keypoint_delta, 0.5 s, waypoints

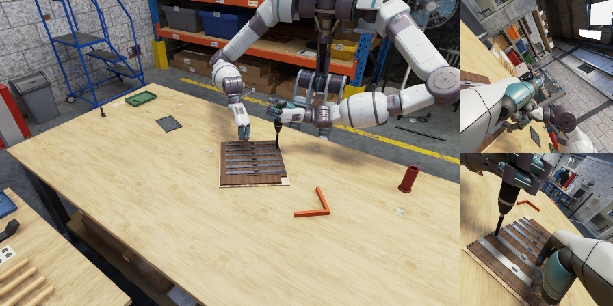R 41 784 1155, 0 100 0, 19 0 -98, 1, tips 24 43 133, 27 74 136, 9 55 93. L 151 623 1186, -75 -7 65, 65 2 76, 0, tips 85 -117 98, 31 -56 96, 7 -49 88. Base. Camera 844, -2 60 80, 100 3 0

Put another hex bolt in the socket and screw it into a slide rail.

R500500499500500496498500505t500500500i500499500m500500500 L503498497499499500499499500t498499500i500500496m500499495 B500500500
